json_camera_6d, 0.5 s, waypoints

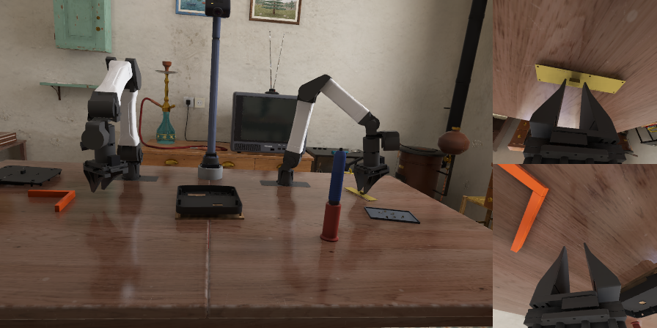R -450 71 1040, -5 97 24, 55 -17 82, 31. L 434 96 1285, 12 95 30, -36 -24 90, 30. Camera 386, 7 -97 -23
{"right": {"position": [-0.450, 0.071, 1.040], "rotation": [-0.834, -0.175, 0.523, 0.549, -0.171, 0.818], "gripper": 0.031}, "left": {"position": [0.434, 0.096, 1.285], "rotation": [-0.927, 0.216, -0.307, -0.355, -0.240, 0.903], "gripper": 0.030}}

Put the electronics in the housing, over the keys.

{"right": {"position": [-0.450, 0.071, 1.040], "rotation": [-0.834, -0.175, 0.523, 0.549, -0.169, 0.819], "gripper": 0.031}, "left": {"position": [0.434, 0.096, 1.285], "rotation": [-0.927, 0.216, -0.307, -0.355, -0.240, 0.903], "gripper": 0.021}}
